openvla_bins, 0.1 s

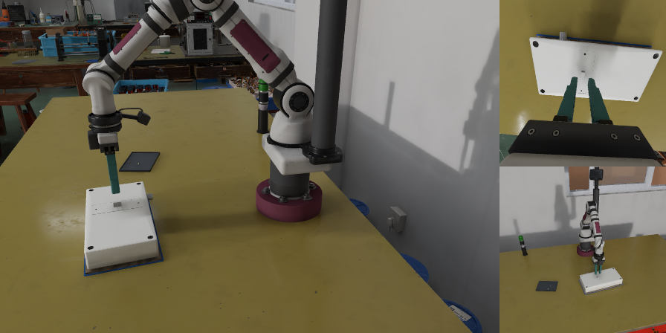R -311 44 976, 0 91 41, 32 39 -87, 21. Camera 1303, 0 -91 -41

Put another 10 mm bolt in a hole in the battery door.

128 127 130 128 128 128 76
